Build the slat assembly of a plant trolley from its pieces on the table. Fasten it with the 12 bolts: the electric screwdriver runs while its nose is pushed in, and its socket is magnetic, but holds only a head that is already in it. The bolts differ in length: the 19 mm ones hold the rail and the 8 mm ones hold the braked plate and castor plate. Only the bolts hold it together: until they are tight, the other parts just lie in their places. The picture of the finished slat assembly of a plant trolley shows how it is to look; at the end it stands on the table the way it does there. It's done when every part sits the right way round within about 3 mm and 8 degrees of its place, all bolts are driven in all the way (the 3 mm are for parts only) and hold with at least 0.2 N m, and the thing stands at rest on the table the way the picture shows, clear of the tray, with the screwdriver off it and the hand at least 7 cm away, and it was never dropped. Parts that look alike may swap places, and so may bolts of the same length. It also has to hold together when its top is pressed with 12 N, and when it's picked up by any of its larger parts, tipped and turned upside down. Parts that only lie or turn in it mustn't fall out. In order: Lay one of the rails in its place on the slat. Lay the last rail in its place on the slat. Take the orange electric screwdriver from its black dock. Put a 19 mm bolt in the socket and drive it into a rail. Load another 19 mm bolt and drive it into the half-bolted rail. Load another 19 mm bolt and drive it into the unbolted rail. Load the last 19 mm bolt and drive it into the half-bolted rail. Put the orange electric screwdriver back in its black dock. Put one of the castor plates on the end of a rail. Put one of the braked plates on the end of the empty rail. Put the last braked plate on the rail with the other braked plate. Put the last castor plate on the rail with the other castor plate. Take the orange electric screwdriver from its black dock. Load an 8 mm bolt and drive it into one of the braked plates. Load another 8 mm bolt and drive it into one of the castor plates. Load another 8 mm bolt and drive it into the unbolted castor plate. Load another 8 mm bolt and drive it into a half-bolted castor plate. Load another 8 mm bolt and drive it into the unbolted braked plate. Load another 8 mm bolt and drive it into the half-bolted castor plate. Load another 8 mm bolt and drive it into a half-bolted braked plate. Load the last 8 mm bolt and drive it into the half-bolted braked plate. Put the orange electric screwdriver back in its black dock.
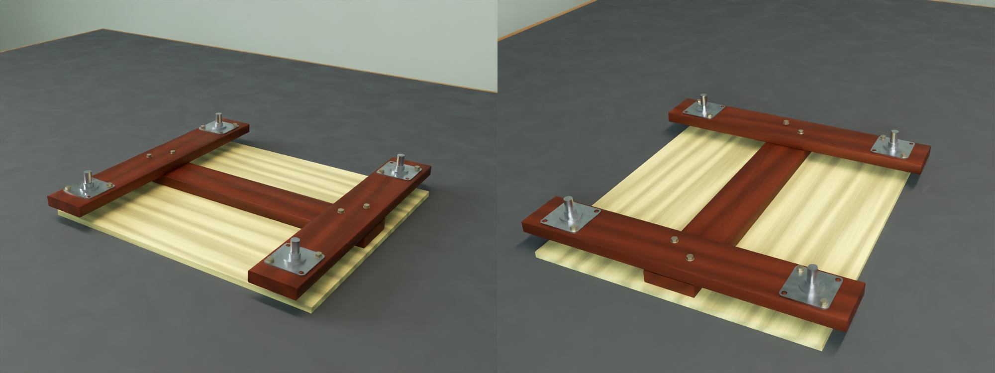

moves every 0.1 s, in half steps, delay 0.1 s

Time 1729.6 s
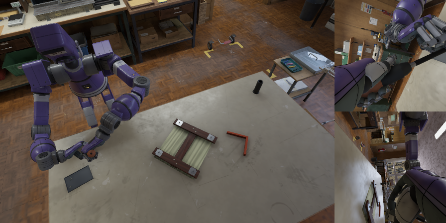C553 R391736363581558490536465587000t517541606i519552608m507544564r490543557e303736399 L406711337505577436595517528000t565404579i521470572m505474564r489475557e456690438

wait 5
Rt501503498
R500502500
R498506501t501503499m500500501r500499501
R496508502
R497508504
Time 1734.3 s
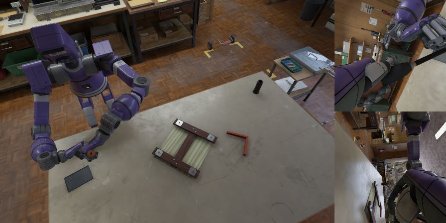C553 R390739365581558490536465587000t518541606i519552608m507544567r490542559e302738401 L406711337505577436595517527000t565404579i521470572m505474564r489475557e456690438

hold
hold
hold
hold
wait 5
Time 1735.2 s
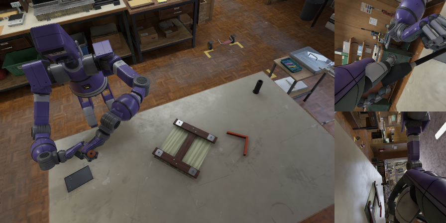C553 R390739365581558490536465587000t518541606i519552608m507544567r490542559e302738401 L406711337505577436595517527000t565404579i521470572m505474564r489475557e456690438

hold
hold
hold
hold
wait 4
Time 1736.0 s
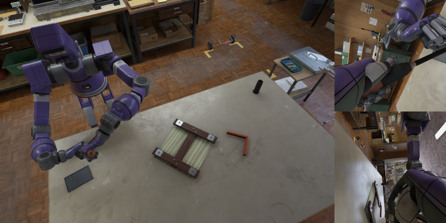C553 R390739365581558490536465587000t518541606i519552608m507544567r490542559e302738401 L406711337505577436595517527000t565404579i521470572m505474564r489475557e456690438

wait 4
R498498501m500500501r500500501 L502496499
R490494503t500500499i500499499m499500502r500499503 L503488496
R479488502t500498500i500503500m499499504r500499505 L506480495
R463480499501504502500t500493501i499508500m500500503r500499505 L514474493502498499500
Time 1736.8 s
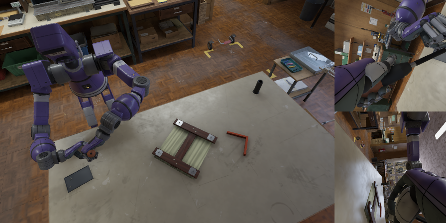C553 R389738365581558490536465587000t518541606i519552608m506544568r490541561e301738401 L407710336505577436595517527000t565404579i521470572m505474564r489475557e456689438

R454478495503510505500t500496500i499504500m500500502r500499504 L524474499501496497500
R453482488505518509500t500494500i499506500m500500502 L535482515500492496500
R456490480504524512500m500500502 L547494534499486494500e538486543
R459498474506530515500m500500502 L559502552497482490500
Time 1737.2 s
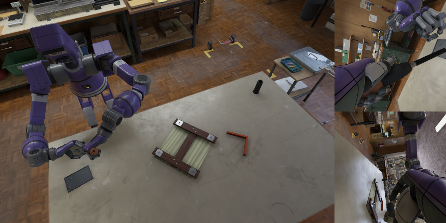C553 R381735363578561485543465583000t518536606i518558608m506544571r490540566e294737402 L412706337508576436594515530000t565404579i521470572m505474564r489475557e457687439

R463500472508532516500m500500502 L568506564496480488500
R463502472508534516500m500500502 L573510570498478488500
R463500472507534517500 L574510567498478488500
R459502470507536517500 L576510566498476488500e539492579
